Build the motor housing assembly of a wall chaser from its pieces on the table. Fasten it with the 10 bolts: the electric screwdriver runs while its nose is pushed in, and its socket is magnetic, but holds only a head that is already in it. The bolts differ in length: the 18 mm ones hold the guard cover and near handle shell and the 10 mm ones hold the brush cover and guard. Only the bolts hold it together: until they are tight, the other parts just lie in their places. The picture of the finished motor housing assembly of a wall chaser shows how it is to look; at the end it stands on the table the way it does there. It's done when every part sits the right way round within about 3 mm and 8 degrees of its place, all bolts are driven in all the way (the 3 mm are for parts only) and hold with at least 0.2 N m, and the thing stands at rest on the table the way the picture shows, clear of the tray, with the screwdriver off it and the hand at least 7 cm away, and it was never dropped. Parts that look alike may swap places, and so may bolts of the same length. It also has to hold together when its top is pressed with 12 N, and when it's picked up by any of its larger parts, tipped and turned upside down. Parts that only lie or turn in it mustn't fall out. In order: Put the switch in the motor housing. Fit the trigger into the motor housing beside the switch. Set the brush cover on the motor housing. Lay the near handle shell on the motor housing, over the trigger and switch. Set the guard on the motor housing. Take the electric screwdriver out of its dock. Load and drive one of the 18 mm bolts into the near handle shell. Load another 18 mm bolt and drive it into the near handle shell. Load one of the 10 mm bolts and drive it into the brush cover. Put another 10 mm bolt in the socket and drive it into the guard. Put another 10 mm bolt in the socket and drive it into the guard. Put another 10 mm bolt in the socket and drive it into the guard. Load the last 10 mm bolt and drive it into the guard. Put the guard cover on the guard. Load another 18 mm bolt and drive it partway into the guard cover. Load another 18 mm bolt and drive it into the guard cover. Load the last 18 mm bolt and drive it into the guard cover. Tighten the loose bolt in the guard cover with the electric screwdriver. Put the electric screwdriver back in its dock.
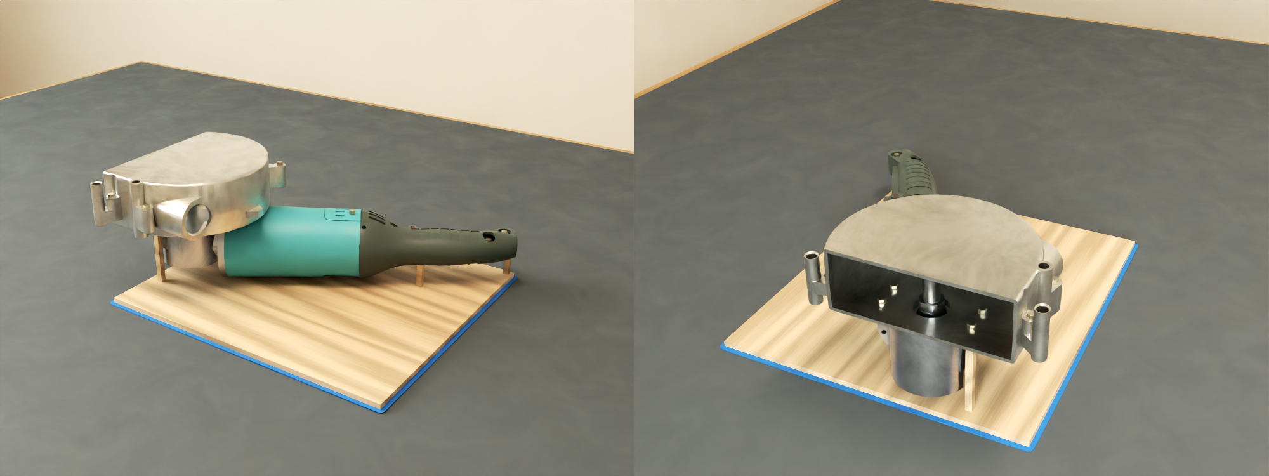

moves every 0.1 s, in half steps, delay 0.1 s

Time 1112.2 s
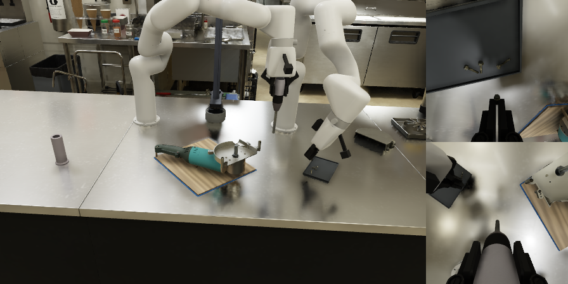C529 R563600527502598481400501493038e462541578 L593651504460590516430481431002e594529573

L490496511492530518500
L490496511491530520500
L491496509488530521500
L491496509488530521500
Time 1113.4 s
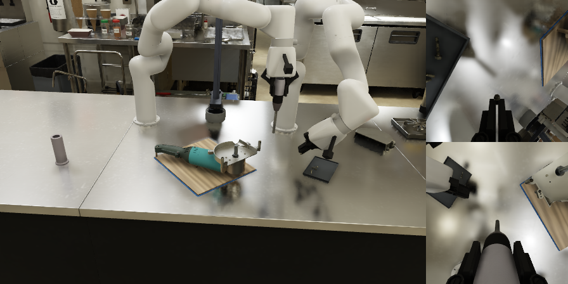C529 R563600527502598481400501493038e462541578 L588649511436573526424436493002e598531567

L491498509481524522500
L491496509483524523500
L490498511483524523500
L490496511480522524500
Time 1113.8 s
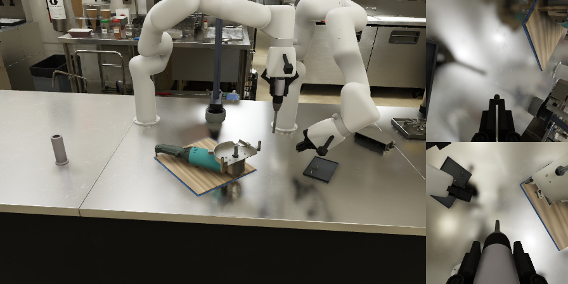C529 R563600527502598481400501493038e462541578 L586648513430566529435425515002e599532565

L490498511480522524500
L494498508480520524500
L490500511480522524500
L493498510478520523500
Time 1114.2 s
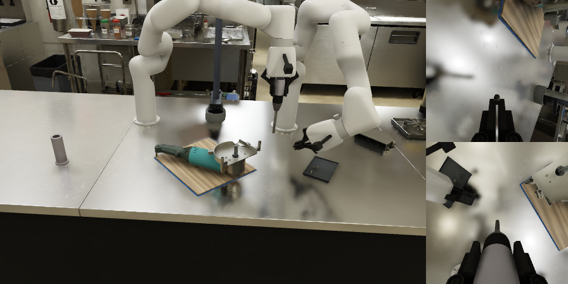C529 R563600527502598481400501493038e462541578 L584648515424557531453419535002e602534562

L491498509478520523500
L490498511477518525500
L490500511477518525500
L493500510477516525500
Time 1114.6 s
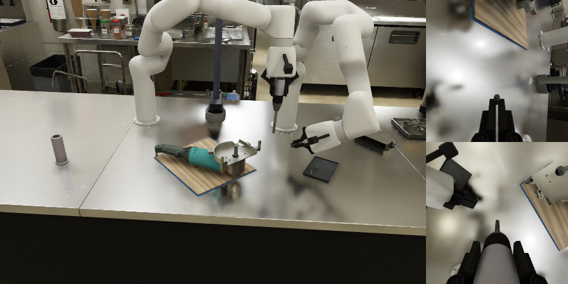C529 R563600527502598481400501493038e462541578 L582648517419549533473420554002e604536559

L490500511477516525500
L493500510477514525500
L491502509477516527500
L491500509475514526500
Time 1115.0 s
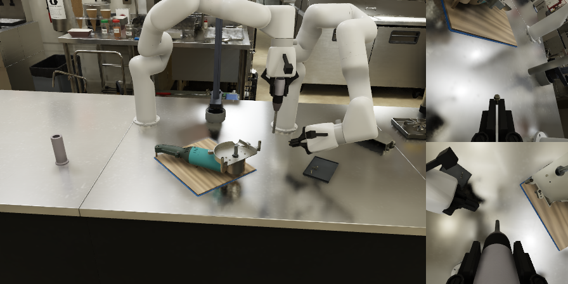C529 R563600527502598481400501493038e462541578 L580648519415540535494428569002e607538556

L493500510475512526500
L492502512475512526500
L490504511476512524500
L491502509475510526500
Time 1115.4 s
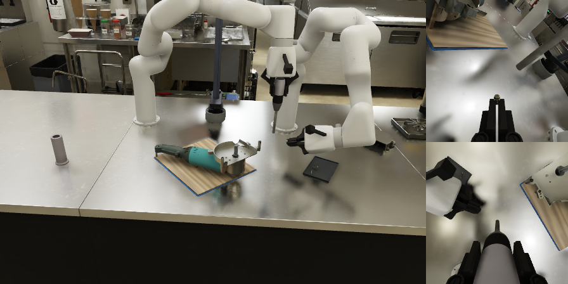C529 R563600527502598481400501493038e462541578 L579648521412531536513442581002e611541554

L491502509475510526500
L489504510476508522500
L482502511480506519500
L472502518484504515500
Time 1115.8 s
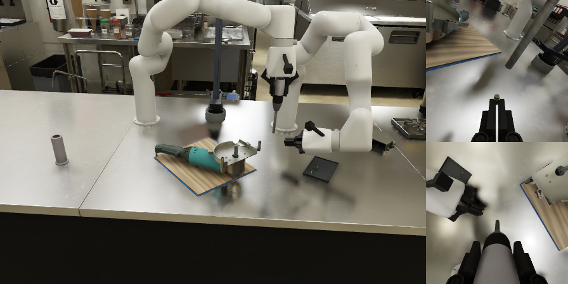C529 R563600527502598481400501493038e462541578 L576649524410522537527460588002e614544551

L465502519490504511500
L459500516
L465500514497500501500
L474500512
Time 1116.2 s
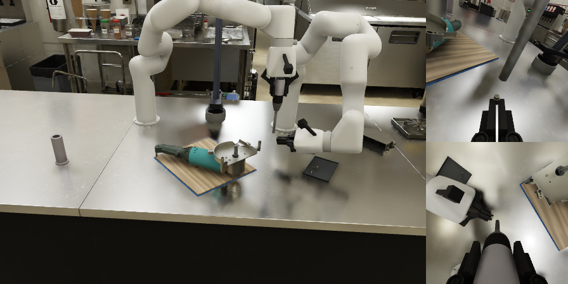C529 R563600527502598481400501493038e462541578 L568649527410519538530466589002e612543551

L484500506
hold
hold
hold
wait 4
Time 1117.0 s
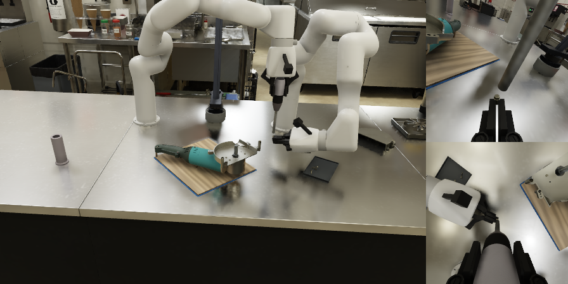C529 R563600527502598481400501493038e462541578 L566649528409520537529466589002e611543552

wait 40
L498496499
L498490499
L498486499
L498488499
L500490500
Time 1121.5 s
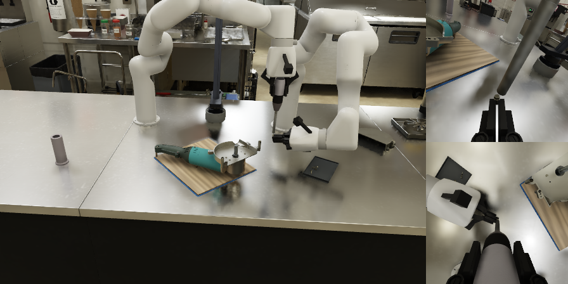C529 R563600527502598481400501493038e462541578 L566647528409520537529466589002e610541554

L500492500
hold
L500498500
L500498500
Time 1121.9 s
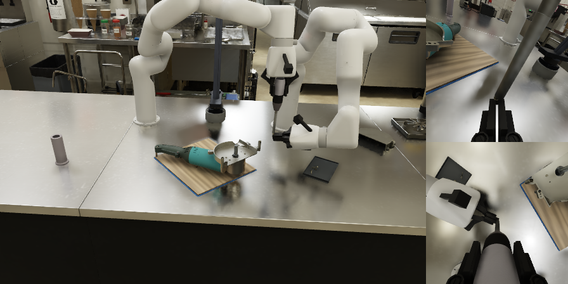C529 R563600527502598481400501493038e462541578 L566646528409520537529466589002e610541554

hold
hold
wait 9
L500498500495500502500
L500498500484500506500
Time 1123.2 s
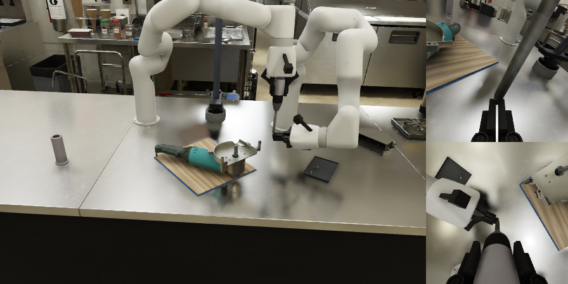C529 R563600527502598481400501493038e462541578 L566646528409520537530467590002e610540554

L500498500476500509500
L499500497473500510500
L499500497473500510500
L499500497474500508500
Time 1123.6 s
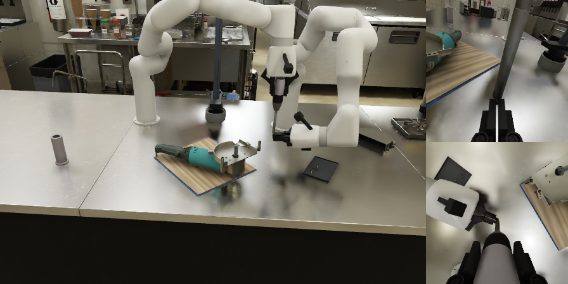C529 R563600527502598481400501493038e462541578 L566646527408520534531486594002e610540556

L499500497481500507500
hold
L500500500497500501500
hold
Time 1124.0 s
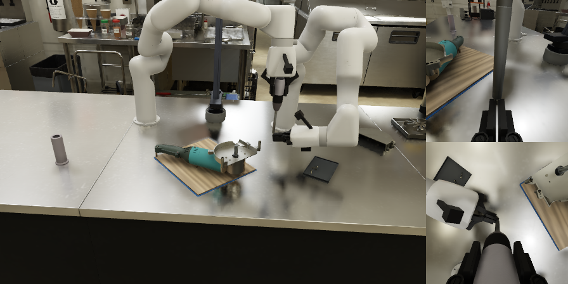C529 R563600527502598481400501493038e462541578 L566646527408521532532495595002e611540556

hold
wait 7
R500498500500514500500
R500500500500558500500
R497500501500600500500
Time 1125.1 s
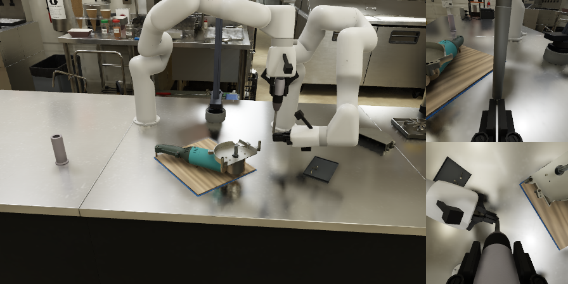C529 R563600527500598481400501501038e464542578 L566646527408521532532495595002e611539556

R498498504498620499500
R498496504498620499500
R500496504500612500500
R500496504500596500500
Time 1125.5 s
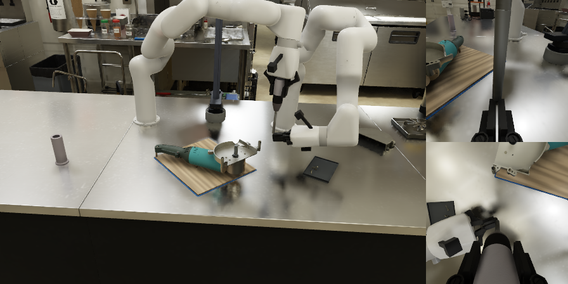C529 R562600527486598487434501575038e476553577 L566646527408521532532495595002e611539556

R501496503500552500500
R501498503500502500500
R501498498501444498500
R502498496501402498500
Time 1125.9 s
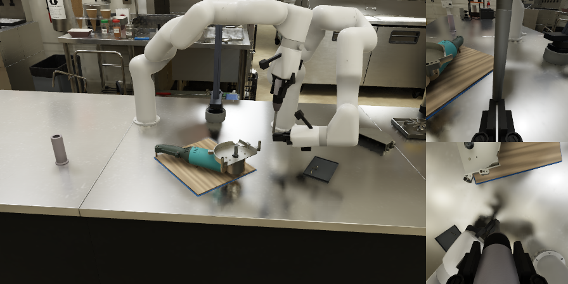C529 R562600528483598490454501589038e477554577 L566646527408521532532495595002e611540556

R502496496501382498500
R501496498500390500500
R500496500500426500500
R500498500500468500500
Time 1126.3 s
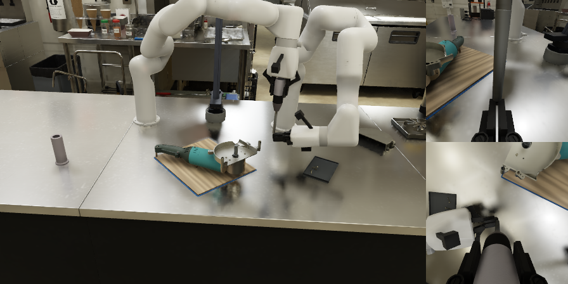C529 R563600527495598481405501532038e467544579 L566646527407521532532495595002e611539556

R500498500500500500500
R500498500500516500500
hold
hold
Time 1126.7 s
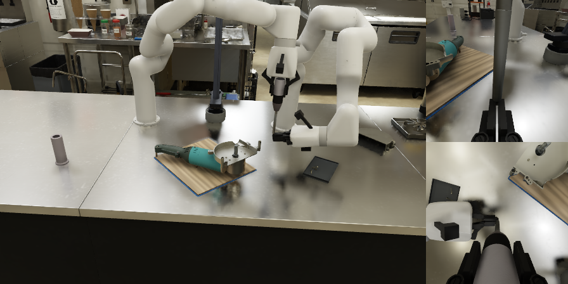C529 R562600527495598481405501531038e467544579 L566646527408521532532495595002e611539556

R500498500500502500500
hold
hold
hold
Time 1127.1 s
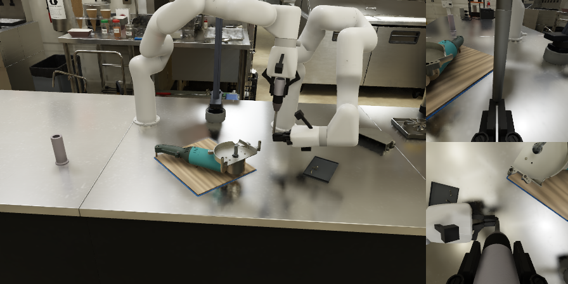C529 R563600527495598481405501532038e467544579 L566646527408521532532495595002e611539556

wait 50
L500500500500500500514
L500500500500500500505
hold
hold
hold
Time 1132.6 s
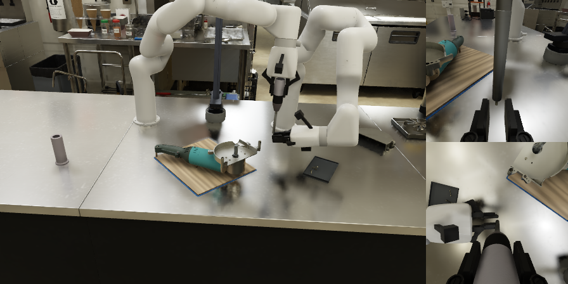C529 R562600527494598481405501532038e467544579 L566646527408521532532495595011e611539556

L505498498
L513496495
L524494491
R498496499 L538492489500502500500
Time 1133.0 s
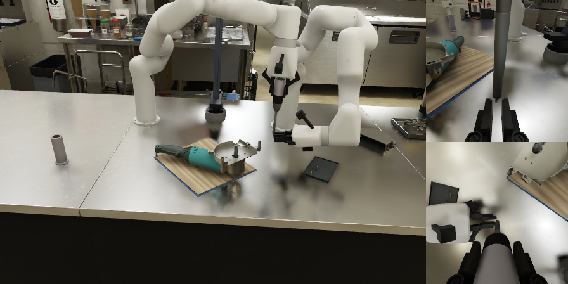C529 R562600527494598481405501532038e467544579 L568645526408521532532495595011e611540557

R496494498 L552490487498502495500
R491492491500498500500 L567490489496504489504
R482488483500494500500 L573490494492508483500
R469480472500492500500 L579490501488512479500
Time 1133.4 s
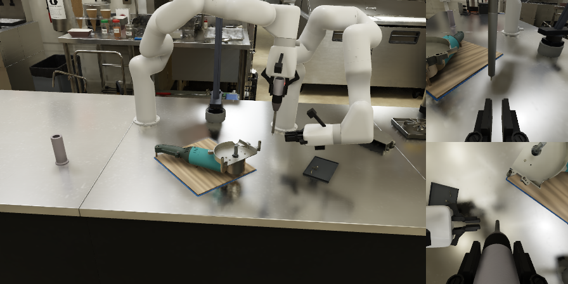C529 R560600525495598481405501531038e466543578 L581643524410528534534496594013e613539559

R457472464503490499500 L584490504486514474500
R448468456503488499500 L587490507486514469500
R441470451500488500500 L584490508486516469500
R441470451500486500500 L586490509484516468500
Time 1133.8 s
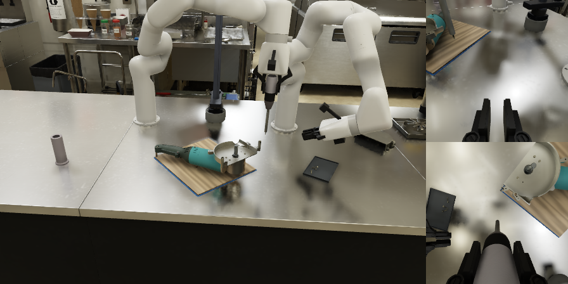C529 R550594516497598481403501523038e458539578 L599641526422549538542498591015e610534565

R440472448500486500500 L587492512486516469500
R438482444500486500500 L586490514486516469500
R438492444500486500500 L585488517487518467500
R442504449500488500500 L585488517487518467500
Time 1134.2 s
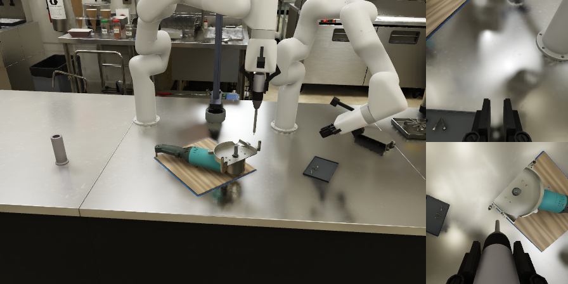C529 R537590505499598481401501512038e451535578 L617639528439569539552497586015e606531572

R452516460500490500500 L582490523488518468500
R465526471500492500500 L583490525488520468500
R480528482500494500500 L580488526488520468500
R491526491 L579490530488518468500
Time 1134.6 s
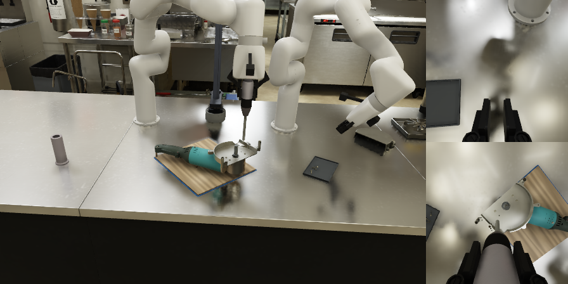C529 R530595498500598481400501506038e447534578 L635636533461584539561492579015e601528579

R498520499 L580488533489518466500
R500510500 L576490535489520466500
L578490536489520466500
L577490538490520469500
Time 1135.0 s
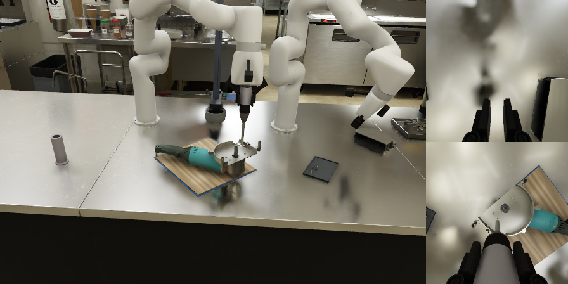C529 R529598498500598481400501506038e447534578 L651634540487593535568483571015e595526588

L578488541491520467500
L574488541491520467500
L573490543491518467500
L570494544493518468500
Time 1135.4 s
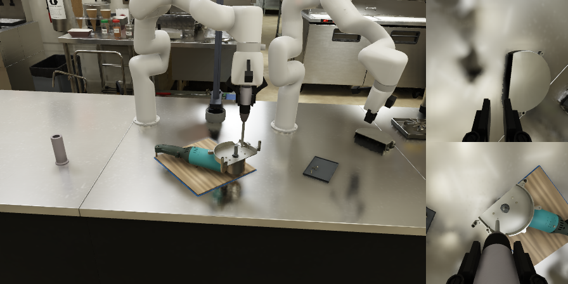C529 R529599498500598481400501506038e447534578 L667631549512595529572471563015e590526596

L556502535495516473500
L539512525496512480500
L526520514497508488500
L512522508499504493500
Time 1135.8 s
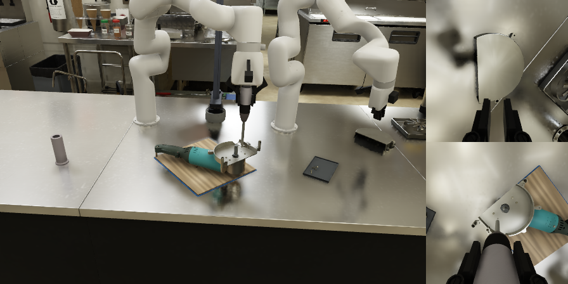C529 R529598498500598481400501506038e447534578 L677633554528593524573463558015e588526598

L503522504
L500514500
hold
L500502500498500499500
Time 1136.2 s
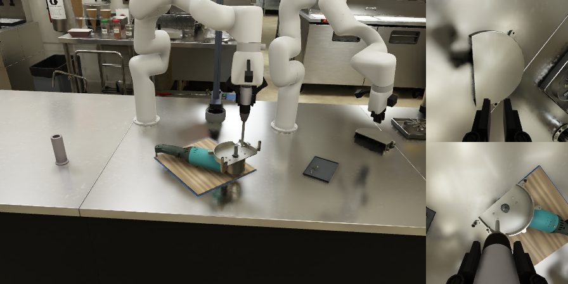C529 R529598498500598481400501506038e447534578 L677636555529592524572462558015e589526597

hold
L500500500
hold
hold
hold
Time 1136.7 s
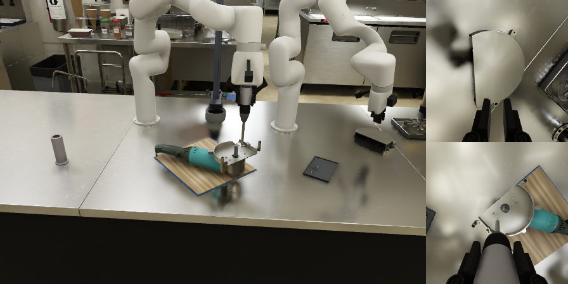C529 R529598498500598481400501506038e447534578 L677636555530593524572462558015e589526597

hold
hold
hold
hold
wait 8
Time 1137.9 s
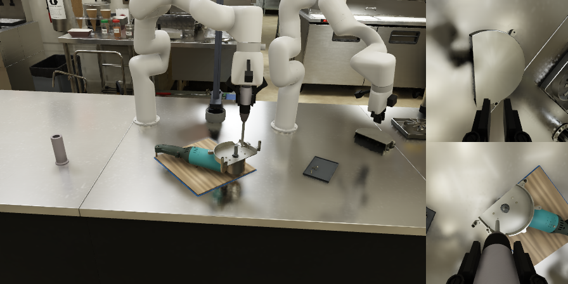C529 R529598498500598481400501506038e447534578 L677636555530593524572462558015e589526597

hold
hold
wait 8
R500498500
R500500500
